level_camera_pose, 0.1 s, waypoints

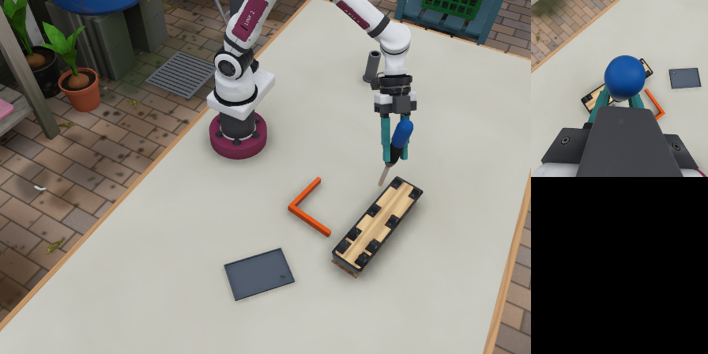R 293 761 683, 9 82 -56, -98 -2 -18, 29. Camera 1764, 0 78 63, 100 -1 0
R573690421509582444402498482029

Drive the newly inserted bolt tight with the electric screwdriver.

R571691409496580440400498505000
